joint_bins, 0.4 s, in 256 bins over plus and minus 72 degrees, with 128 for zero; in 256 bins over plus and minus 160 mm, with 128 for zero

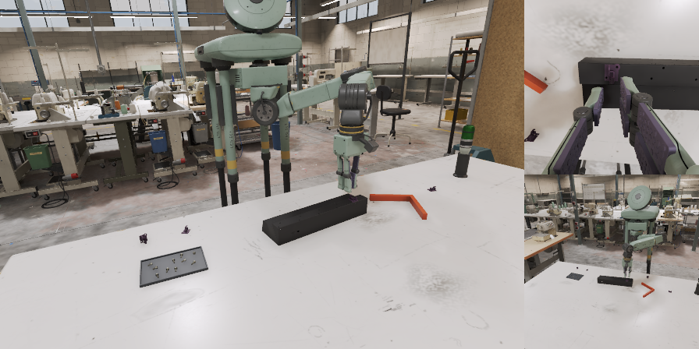R joints -54 107 91 101 74 86 -53, 730 26 98, 0 0 -100, 12 -99 0, 20. Torso joints 600. Base. Camera 1373 -503 429, -87 35 -34, 39 92 -6

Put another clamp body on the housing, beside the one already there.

127 129 127 130 127 128 127 42 128 128 128 128
